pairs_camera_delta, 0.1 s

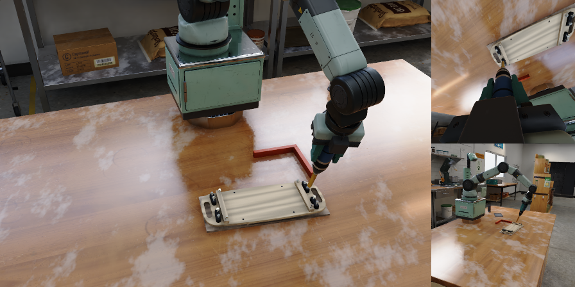R 244 25 980, -5 54 84, -100 -7 -1, 36. Camera 1541, 0 -81 -59

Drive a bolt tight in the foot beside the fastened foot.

position x=+0 y=-6 z=-2 rotation rx=-3.0 ry=+0.3 rz=-0.4 grip=-10
